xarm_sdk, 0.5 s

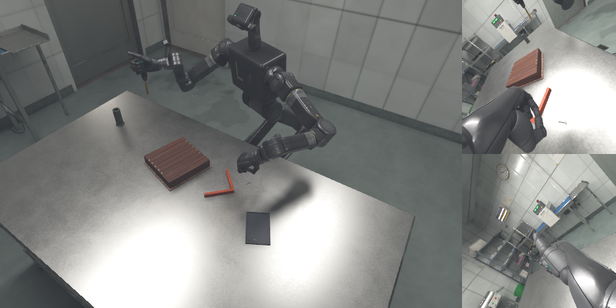R 609 -257 333, 96 28 -1, 28 -96 -4, 0, tips 65 95 80, 22 49 74, 5 47 74, -12 45 74, -29 49 75. L 435 444 90, 0 -1 -100, -45 89 -1, 0, tips 18 -38 102, 20 -50 103, 6 -43 71, -10 -40 63, -21 -39 57. Base. Camera 1043 1152 1059, -43 -59 -68, -81 59 1
right.set_servo_cartesian([609.5, -256.6, 332.5, -106.4, -87.4, -57.2])
right.set_gripper_position(0)
right.move_thumb(64.9, 95.1, 79.6)
right.move_index(22.0, 49.0, 74.4)
right.move_middle(4.9, 47.2, 74.1)
right.move_ring(-12.1, 45.3, 73.5)
right.move_little(-29.1, 48.7, 74.9)
left.set_servo_cartesian([435.1, 444.2, 90.4, -179.4, -0.1, -153.1])
left.set_gripper_position(0)
left.move_thumb(18.3, -38.1, 102.3)
left.move_index(20.0, -50.4, 102.7)
left.move_middle(6.4, -43.1, 71.2)
left.move_ring(-9.7, -40.3, 63.1)
left.move_little(-20.6, -38.9, 56.6)
base.move(0.0, 0.0, 0.0)

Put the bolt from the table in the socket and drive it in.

right.set_servo_cartesian([600.1, -254.5, 317.9, -114.5, -87.1, -50.3])
right.move_thumb(64.2, 95.1, 80.1)
right.move_index(22.0, 48.8, 71.9)
right.move_middle(4.9, 47.3, 71.3)
right.move_ring(-12.1, 45.5, 72.0)
right.move_little(-29.1, 49.2, 74.7)
left.set_servo_cartesian([433.1, 447.3, 27.6, -179.9, -0.1, -154.2])
left.set_gripper_position(19)
left.move_thumb(17.2, -34.2, 106.2)
left.move_index(17.9, -59.9, 107.9)
left.move_middle(6.4, -43.1, 74.7)
left.move_ring(-9.7, -40.3, 66.5)
left.move_little(-21.2, -38.9, 59.2)
